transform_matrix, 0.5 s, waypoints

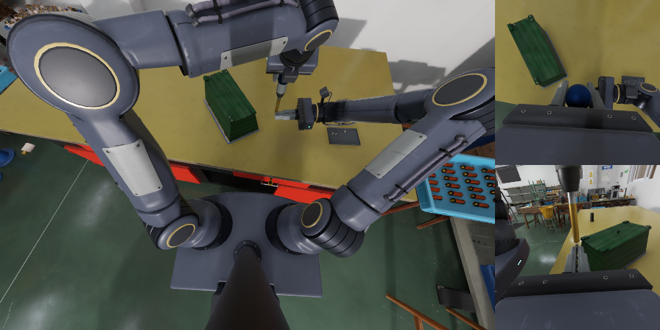R 450 -92 969, 0 99 -15, 100 0 0, 2. L 460 -82 1124, 49 0 -87, -1 -100 0, 35. Base. Camera 31 2 1469, 39 2 -92, 5 -100 0
right matrix: 0.002 1.000 0.000 0.450 0.155 0.000 0.988 -0.092 0.988 -0.002 -0.155 0.969; gripper: 0.002
left matrix: 0.874 -0.005 0.486 0.460 -0.004 -1.000 -0.004 -0.082 0.486 0.002 -0.874 1.124; gripper: 0.035
base: 0.000 0.000 0.000

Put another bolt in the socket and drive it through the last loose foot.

right gripper: 0.000
left matrix: 0.874 -0.006 0.486 0.460 -0.004 -1.000 -0.004 -0.082 0.486 0.001 -0.874 1.121; gripper: 0.000
